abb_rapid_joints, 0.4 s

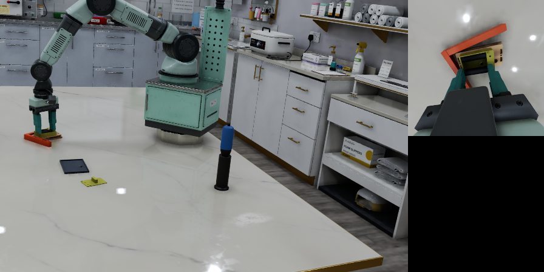R joints 40 60 -8 91 12 34 55, 353 -403 47, -5 4 -100, -93 35 6, 48. Camera 1778 732 598, -90 -32 -29, -36 93 10
MoveAbsJ [40.5,60.0,-8.5,90.8,12.2,33.6,55.3], vmax, fine, tool0;
g_MoveTo 48.4;

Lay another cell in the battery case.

MoveAbsJ [40.5,60.2,-8.4,90.8,12.3,33.5,55.2], vmax, fine, tool0;
g_MoveTo 45.5;
